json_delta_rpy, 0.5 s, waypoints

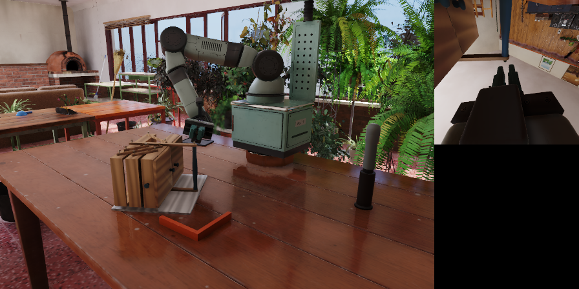R 424 15 948, 75 66 6, -64 74 -21, 12. Camera 1039 683 1165, -70 -66 -27, -68 73 -1

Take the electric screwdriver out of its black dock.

{"arm": {"position": {"x": -10.9, "y": 33.9, "z": 27.4}, "rotation": {"roll": -8.7, "pitch": 11.3, "yaw": 6.0}}}
